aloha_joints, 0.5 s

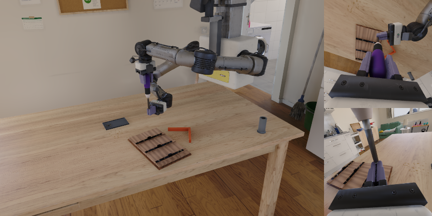R joints 51 42 -88 121 -41 -61 96, 515 -91 133, 94 33 0, 33 -94 0, 1. L joints 103 2 -88 75 102 -95 -14, 522 -90 320, 0 -2 -100, -100 -2 0, 34. Torso joints 434. Base. Camera 1193 999 763, -52 -74 -43, -81 59 -4
[1.792, 0.033, -1.536, 1.315, 1.787, -1.655, -0.251, 0.36, 0.885, 0.732, -1.531, 2.107, -0.709, -1.059, 1.679, 0.02, 0.434, 0.000, 0.000, 0.000]

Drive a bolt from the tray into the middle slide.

[1.788, 0.034, -1.541, 1.321, 1.779, -1.651, -0.248, 0.02, 0.886, 0.733, -1.528, 2.110, -0.714, -1.058, 1.681, 0.00, 0.435, 0.000, 0.000, 0.000]
